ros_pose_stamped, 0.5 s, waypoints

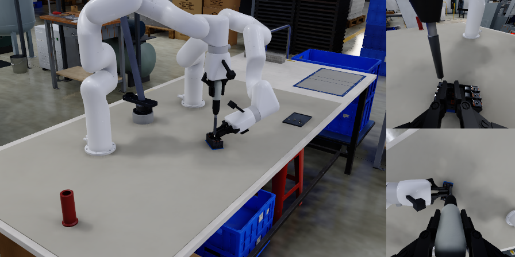R 429 -40 260, 2 -1 -100, -42 -91 0, 36. L 432 3 64, -47 -82 -33, -86 50 0, 13. Camera 1234 -1352 788, -52 75 -41, 82 58 2
right_pose: {position: {x: 0.4286, y: -0.0396, z: 0.2596}, orientation: {x: 0.977, y: -0.215, z: 0.012, w: 0.002}}
right_gripper: {position: 0.0360}
left_pose: {position: {x: 0.4317, y: 0.0031, z: 0.0635}, orientation: {x: 0.407, y: -0.707, z: 0.289, w: 0.502}}
left_gripper: {position: 0.0127}

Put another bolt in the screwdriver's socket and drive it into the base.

right_pose: {position: {x: 0.4283, y: -0.0393, z: 0.2527}, orientation: {x: 0.977, y: -0.215, z: 0.012, w: 0.001}}
right_gripper: {position: 0.0000}
left_pose: {position: {x: 0.4313, y: 0.0034, z: 0.0617}, orientation: {x: 0.408, y: -0.707, z: 0.288, w: 0.501}}
left_gripper: {position: 0.0130}
